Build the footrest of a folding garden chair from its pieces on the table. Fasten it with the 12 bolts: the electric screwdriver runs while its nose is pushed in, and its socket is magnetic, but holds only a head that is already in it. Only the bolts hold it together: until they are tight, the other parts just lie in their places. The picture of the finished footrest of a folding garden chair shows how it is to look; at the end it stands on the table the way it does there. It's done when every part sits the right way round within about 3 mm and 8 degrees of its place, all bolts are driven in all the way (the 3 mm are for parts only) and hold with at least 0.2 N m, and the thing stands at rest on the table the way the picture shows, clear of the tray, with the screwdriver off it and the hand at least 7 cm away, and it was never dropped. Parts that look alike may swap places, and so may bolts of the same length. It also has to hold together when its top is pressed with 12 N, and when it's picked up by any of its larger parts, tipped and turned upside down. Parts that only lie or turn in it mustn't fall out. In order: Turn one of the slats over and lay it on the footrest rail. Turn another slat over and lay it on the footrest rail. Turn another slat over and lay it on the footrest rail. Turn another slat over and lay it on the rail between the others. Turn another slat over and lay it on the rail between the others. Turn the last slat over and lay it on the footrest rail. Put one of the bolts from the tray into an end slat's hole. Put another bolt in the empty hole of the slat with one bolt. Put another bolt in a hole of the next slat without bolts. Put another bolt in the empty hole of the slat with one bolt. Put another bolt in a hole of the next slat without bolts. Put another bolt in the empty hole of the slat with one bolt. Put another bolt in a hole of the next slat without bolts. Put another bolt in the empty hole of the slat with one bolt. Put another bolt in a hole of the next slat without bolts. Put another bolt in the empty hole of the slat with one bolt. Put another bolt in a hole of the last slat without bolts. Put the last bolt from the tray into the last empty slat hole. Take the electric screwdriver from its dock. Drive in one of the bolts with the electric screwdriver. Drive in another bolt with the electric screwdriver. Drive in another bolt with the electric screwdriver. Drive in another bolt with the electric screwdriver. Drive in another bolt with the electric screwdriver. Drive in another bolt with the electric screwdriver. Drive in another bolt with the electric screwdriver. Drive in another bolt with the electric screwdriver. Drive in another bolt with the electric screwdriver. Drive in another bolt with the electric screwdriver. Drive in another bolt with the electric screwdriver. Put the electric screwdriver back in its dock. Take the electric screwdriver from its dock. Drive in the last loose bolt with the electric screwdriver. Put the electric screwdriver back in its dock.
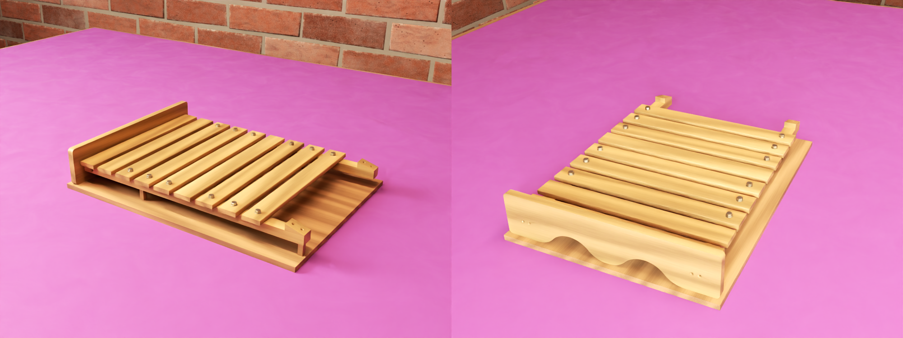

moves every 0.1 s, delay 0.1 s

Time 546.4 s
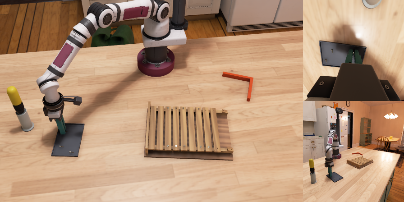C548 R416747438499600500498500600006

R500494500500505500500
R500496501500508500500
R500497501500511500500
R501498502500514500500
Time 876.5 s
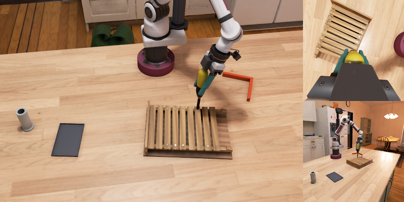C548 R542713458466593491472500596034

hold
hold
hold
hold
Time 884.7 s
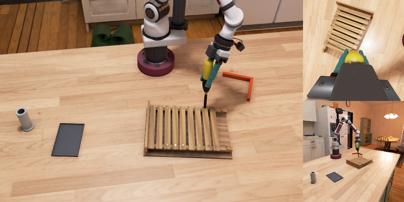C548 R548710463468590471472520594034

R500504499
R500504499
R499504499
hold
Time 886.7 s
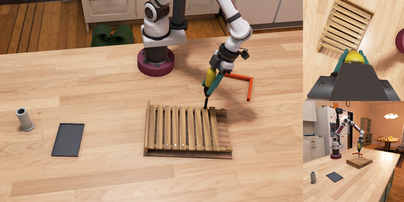C548 R549712457466594490472500596034

hold
R499504500
R499505500
R499505500
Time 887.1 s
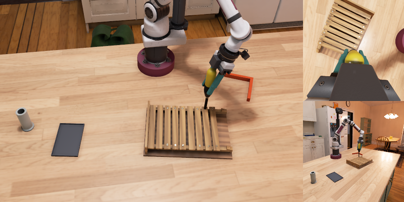C548 R549712457466594490472500596034

R499506500
hold
R499507500
hold
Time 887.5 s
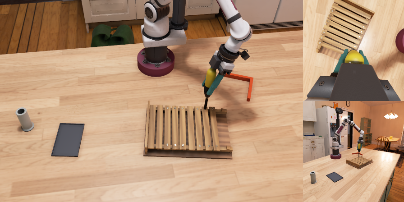C548 R549712457466594490472500596034

hold
hold
hold
hold
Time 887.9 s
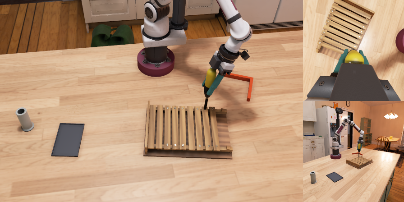C548 R549712457466594490472500596034

hold
hold
hold
hold
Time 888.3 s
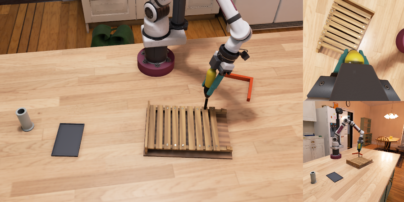C548 R549713457466594490472500596034

hold
hold
hold
hold
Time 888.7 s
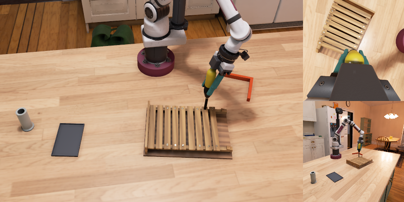C548 R549713457466594490472500596034

hold
hold
hold
hold
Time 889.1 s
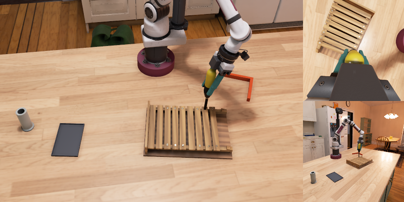C548 R549713457466594490472500596034

hold
hold
hold
R499504500
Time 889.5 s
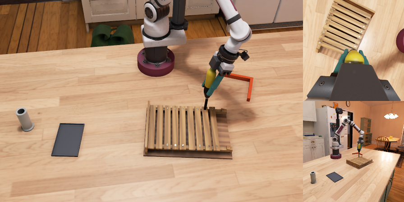C548 R549713457466594490472500596034

hold
R499504500
hold
hold
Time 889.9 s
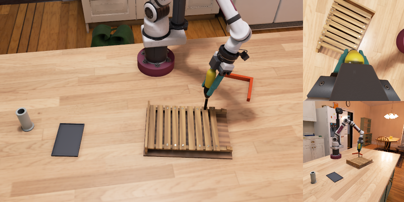C548 R549713457466594490472500596034

hold
hold
hold
hold
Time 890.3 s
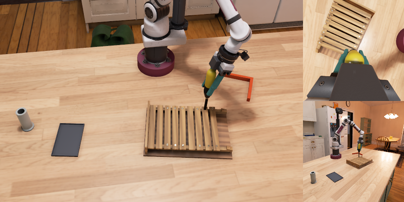C548 R549713457466594490472500596034

hold
hold
hold
R499502500
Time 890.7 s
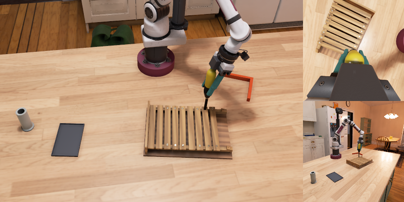C548 R549713457466594491472500596034

R500500500500500500500
R501499499501500500500
R501499497503500501500
R502500493506500501500
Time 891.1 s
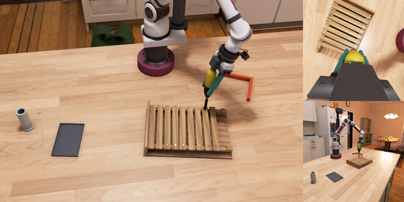C548 R549712457466594491472499596034

R502501491509500502500
R503501489510500503500
R503501489509500503500
R503502489509500503500
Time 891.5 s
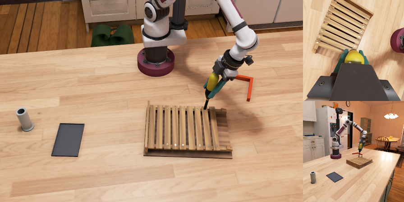C548 R550712454462593504473484595034

R503502489509500503500
R503502489509499503500
R503502489509499503500
R502502491507500502500
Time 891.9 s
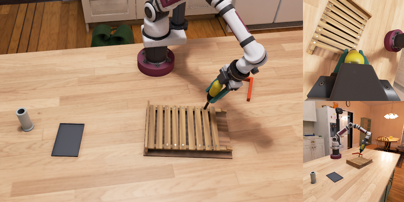C548 R551713450458589519474468591034

R502502494505500501500
R501499497503500501500
R500497499
R500495501499500500500
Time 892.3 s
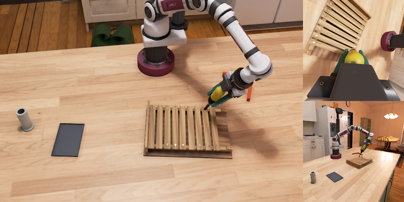C548 R552714447456586527475459588034

R500493503497500499500
R500492503496500499500
R500491501497500499500
R501490501495500499500
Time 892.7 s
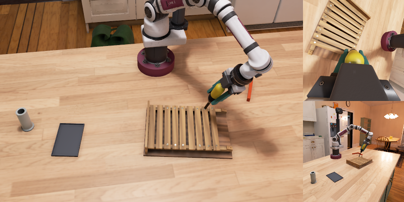C548 R552711448457587524474463589034

R502490502492500498500
R504490505489500497500
R506490509487500496500
R507492512487500496500
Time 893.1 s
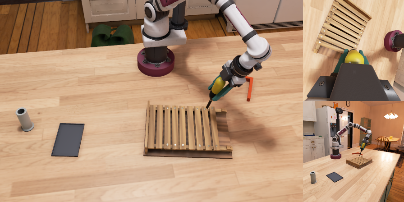C548 R553708449460591513473475593034

R506493511488500497500
R505494509490500497500
R505495508492500498500
R504495507495500499500
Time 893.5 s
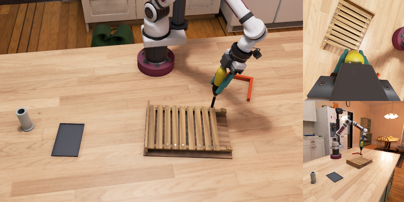C548 R556705453464593495472494596034

R503496506498501499500
R502497504
R501498502500500500500
hold
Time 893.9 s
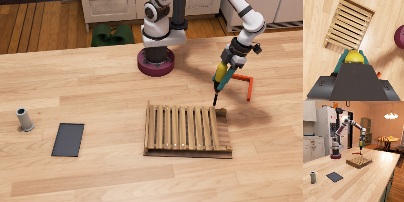C548 R557704455466593491473499596034

hold
hold
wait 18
R500500501499500500500
R500504505497500501500
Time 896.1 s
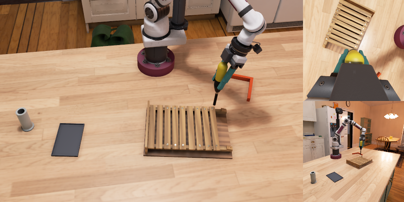C548 R557704456466593491472500596034

R500507509494500501500
R501509511492500501500
R501510512493500501500
R500509511494500501500
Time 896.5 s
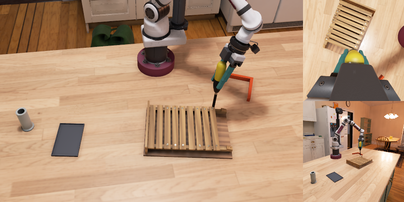C548 R557707459464591481472509596034

R500506508495500501500
R500504504
R501504500
R500504499
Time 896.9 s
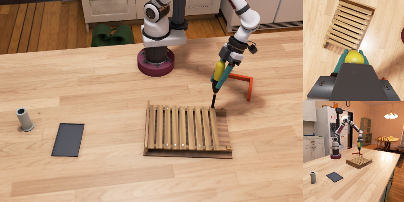C548 R557710462463590476472514595034

R500503499
R499504499
R499504499
hold
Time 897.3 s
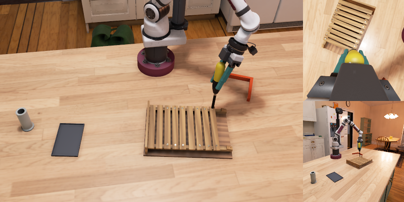C548 R557712462463590476472513595034

hold
R499501496503500500500
R498500494506500499500
R498501493507500498500
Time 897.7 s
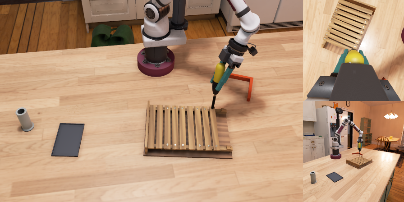C548 R557711461463591479472510595034

R498501493508500498500
R498501493507500499500
R499502494505500499500
R499503497
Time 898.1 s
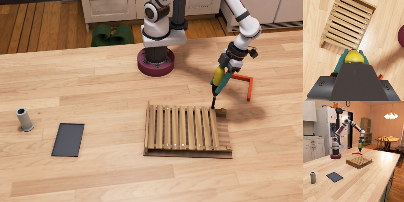C548 R557711458466593489472501596034

R499504499
hold
R500503499
hold
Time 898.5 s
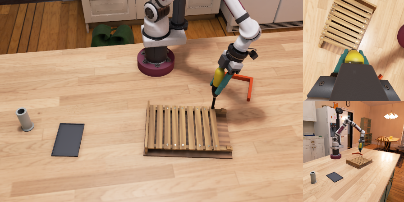C548 R557712457466594491472500596034

R499503500500500500500
R499503500
hold
hold
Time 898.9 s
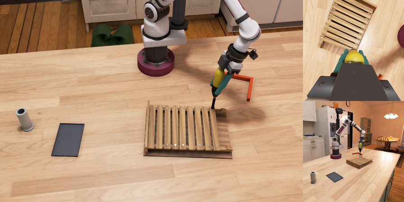C548 R556712457466594491472500596034

R500503500
R500504500
hold
R499505500
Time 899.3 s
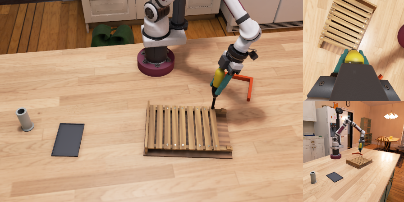C548 R557712457466594491472499596034

hold
R499506500
hold
R499506500
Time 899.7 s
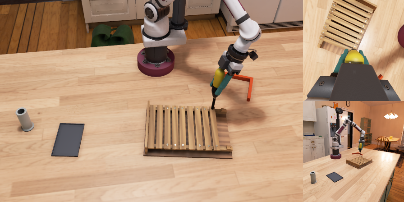C548 R557712457466594491472499596034

hold
hold
hold
hold
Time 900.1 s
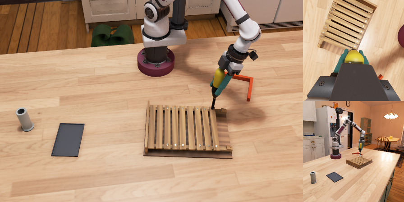C548 R557713457466594491472499596034

hold
hold
hold
R499506500
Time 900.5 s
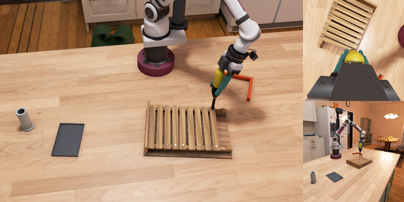C548 R557713457466594491472499596034

hold
hold
hold
hold
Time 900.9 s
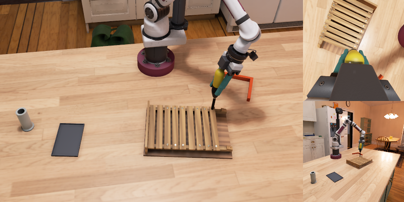C548 R557713457466594491472499596034

hold
hold
hold
hold
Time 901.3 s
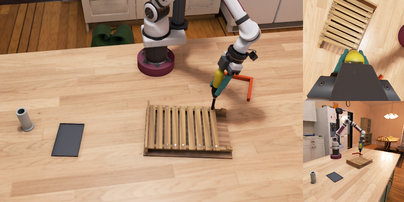C548 R557713457466594491472500596034

hold
hold
hold
hold
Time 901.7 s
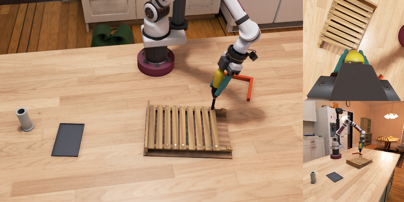C548 R557713457466594491472500596034

hold
hold
hold
hold
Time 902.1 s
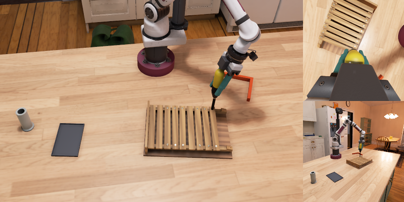C548 R557713457466594491472500596034

hold
hold
hold
hold
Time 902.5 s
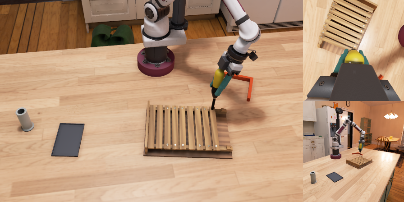C548 R557713457466594491472500596034

hold
hold
hold
hold
hold
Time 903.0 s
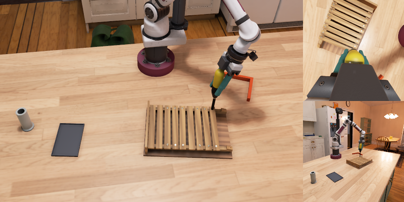C548 R557713457466594491472500596034

hold
hold
hold
hold
hold
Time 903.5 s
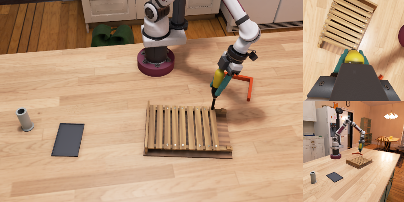C548 R557713457466594491472500596034

hold
hold
hold
hold
hold
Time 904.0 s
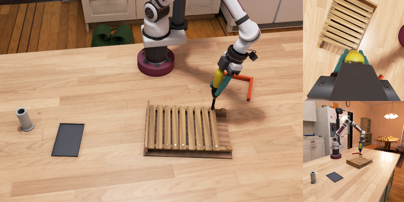C548 R557713457467594491472500596034

hold
hold
hold
hold
hold
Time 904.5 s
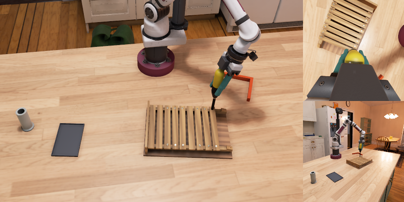C548 R557713457467594491472500596034

hold
hold
hold
hold
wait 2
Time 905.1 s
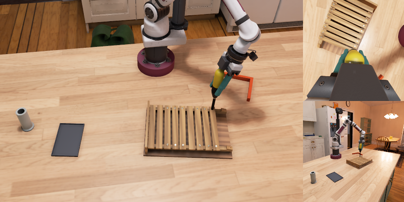C548 R557713457467594491472500596034

hold
hold
hold
hold
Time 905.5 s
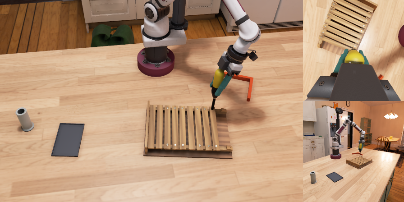C548 R557713457467594491472500596034

hold
hold
hold
hold
hold
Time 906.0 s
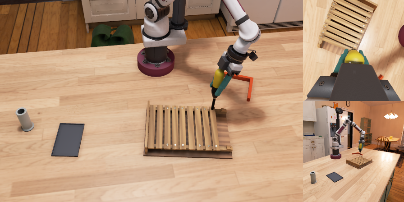C548 R557713457467594491472500596034

R500501500
R500499499
R500499498502500501500
R501499495505500501500
R502500492507500502500
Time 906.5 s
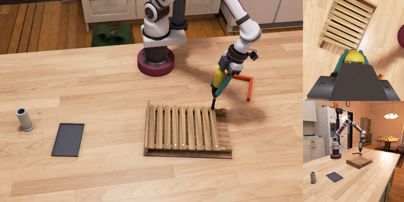C548 R557712457466594492472498596034

R503501490509500503500
R503501489510500503500
R503501489509500503500
R503501489509500502500
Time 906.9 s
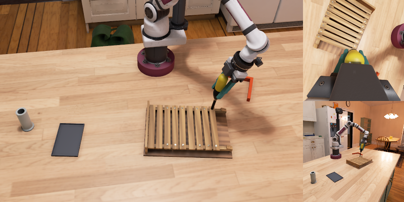C548 R558713453462592507473482595034

R503502489509499503500
R503502489510499503500
R503502490509500503500
R502502493506500502500
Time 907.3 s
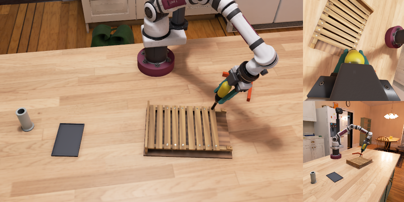C548 R559713449458588521474466590034

R501501496504500501500
R500498498
R500496500
R500493502498500500500
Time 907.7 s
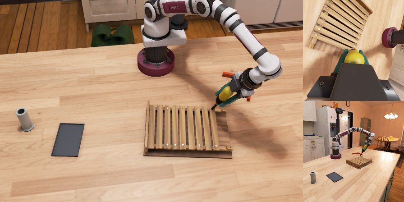C548 R559714447457586527475459588034

R500492503497500499500
R499491502
R499490500498500500500
R500484497497500500500
